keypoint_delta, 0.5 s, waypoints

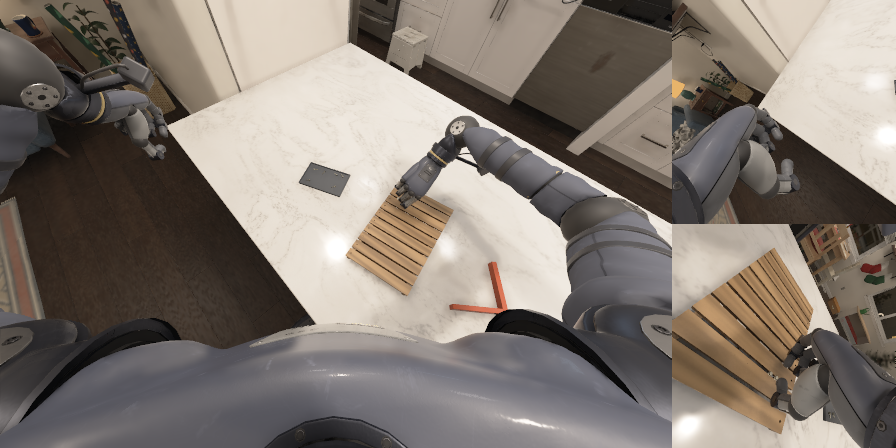R 211 566 384, -23 96 16, -58 0 -82, 7, tips 18 31 107, 18 64 108, 6 43 74, -10 40 66, -21 39 60. L -341 324 347, 0 100 0, 23 0 -97, 18, tips 17 -24 106, 17 -70 108, 6 -44 74, -10 -40 66, -22 -39 59. Base. Camera 597, 0 89 46, 100 0 0

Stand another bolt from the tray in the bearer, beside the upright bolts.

R494495501508501504501501498t500501500i500498500m500500500r500500500l500500500 L500500500500500504502500495t500500500i500500500m500500500r500500499l500500500 B500500500
